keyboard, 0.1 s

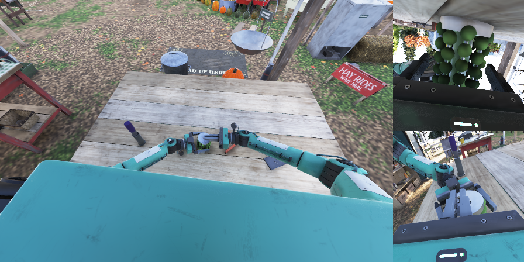R 56 650 362, -99 11 10, 11 10 99, 6. L 50 719 371, 96 18 23, -23 0 97, 110. Base. Camera 790, 0 85 53, 100 0 0

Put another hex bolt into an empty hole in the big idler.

R> d1 s1 x6
